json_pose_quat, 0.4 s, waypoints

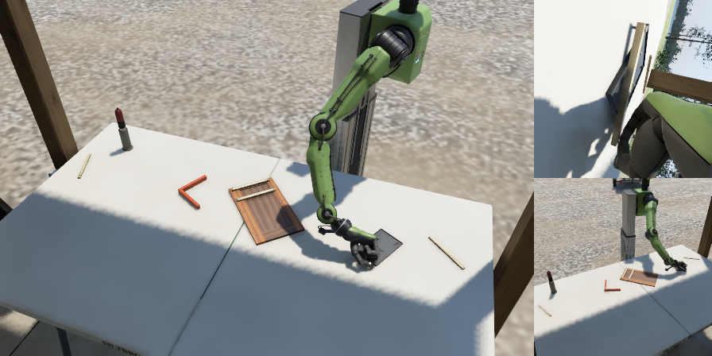R 310 -602 22, 70 -55 -46, 57 81 -10, 0, tips 18 39 106, 19 52 108, 6 43 69, -10 41 60. Base. Camera 607 -1543 1197, -46 60 -65, 80 60 -1
{"arm": {"position": [0.310, -0.602, 0.022], "rotation": [0.480, 0.232, 0.823, -0.197], "gripper": 0.000, "thumb": [0.018, 0.039, 0.106], "index": [0.019, 0.052, 0.108], "middle": [0.006, 0.043, 0.069], "ring": [-0.010, 0.041, 0.060]}, "base": [0.000, 0.000, 0.000]}

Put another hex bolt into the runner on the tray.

{"arm": {"position": [0.309, -0.603, 0.022], "rotation": [0.527, 0.233, 0.797, -0.183], "thumb": [0.019, 0.041, 0.105], "index": [0.020, 0.050, 0.107], "ring": [-0.010, 0.041, 0.061]}}
